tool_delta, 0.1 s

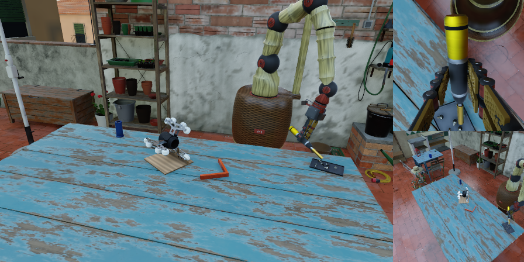R 578 576 1235, -24 97 6, 80 17 58, 30. Base. Camera 664, 1 41 91, 100 -2 0

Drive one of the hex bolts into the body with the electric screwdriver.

R500500499500500500470 B500500500
